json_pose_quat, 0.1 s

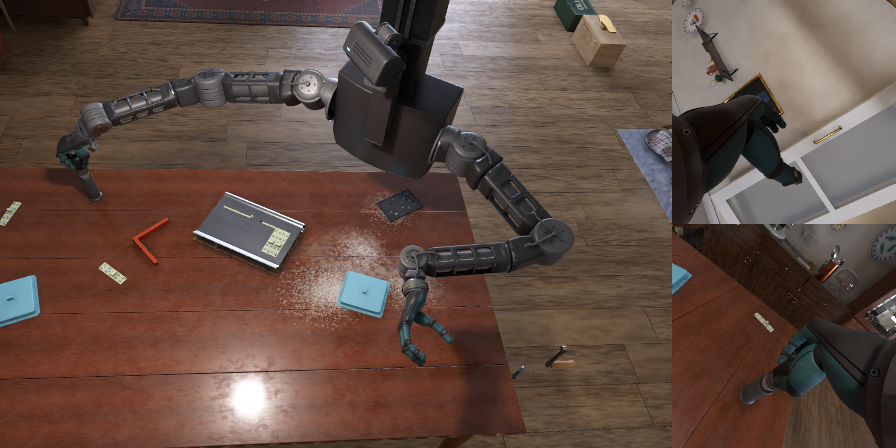R 495 -850 175, -2 -5 -100, 53 -84 3, 23, tips 15 29 123, 21 64 125, 3 71 124, -12 65 122. L 577 390 352, 42 91 0, -91 42 0, 75, tips 15 -2 125, 21 -92 126, 4 -92 125, -12 -92 122. Base. Camera 1118 331 1419, -55 -23 -80, -48 88 8
{"right": {"position": [0.495, -0.850, 0.175], "rotation": [0.023, 0.960, 0.278, -0.018], "gripper": 0.023, "thumb": [0.015, 0.029, 0.123], "index": [0.021, 0.064, 0.125], "middle": [0.003, 0.071, 0.124], "ring": [-0.012, 0.065, 0.122]}, "left": {"position": [0.577, 0.390, 0.352], "rotation": [0.595, -0.381, 0.597, 0.380], "gripper": 0.075, "thumb": [0.015, -0.002, 0.125], "index": [0.021, -0.092, 0.126], "middle": [0.004, -0.092, 0.125], "ring": [-0.012, -0.092, 0.122]}, "base": [0.000, 0.000, 0.000]}

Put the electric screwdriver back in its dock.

{"right": {"position": [0.495, -0.851, 0.173], "rotation": [0.024, 0.960, 0.278, -0.019], "gripper": 0.008, "thumb": [0.017, 0.062, 0.109], "index": [0.020, 0.048, 0.119], "middle": [0.005, 0.057, 0.118], "ring": [-0.012, 0.062, 0.121]}}
